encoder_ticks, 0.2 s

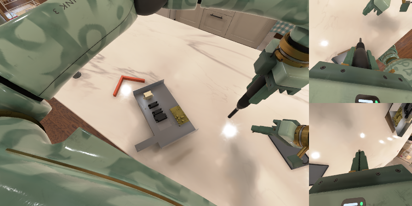R joints 23 35 -18 98 95 -90 39, 486 -211 92, 23 60 -77, -19 80 56, 2. L joints 108 -6 -95 74 136 -106 39, 447 -95 295, 0 1 -100, -96 -28 -1, 34. Torso joints 339. Base. Head 28 58. Camera 127 32 600, 47 25 -85, 47 -88 0
2308,2449,1845,3166,3132,1027,2487,2,3273,1978,963,2891,3590,841,2495,34,339,0,0,2048,2368,2707

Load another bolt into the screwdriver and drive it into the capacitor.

2258,2432,1875,3201,3138,1087,2696,0,3277,1979,964,2892,3594,839,2497,25,337,0,0,2048,2367,2707
